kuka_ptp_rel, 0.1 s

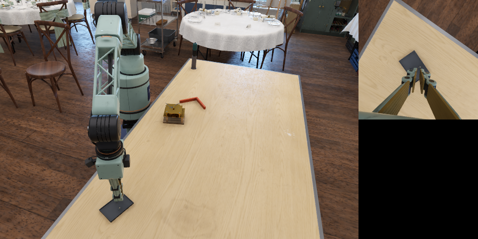R joints 89 58 66 0 56 90, 40 -987 58, -1 1 -100, -2 100 1, 11. Torso joints 50. Base. Camera 211 -1591 867, 8 80 -59, 100 -9 2

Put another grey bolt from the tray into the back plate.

PTP_REL {A1 0.16, A2 -0.09, A3 0.39, A4 0.05, A5 -0.29, A6 6.71}
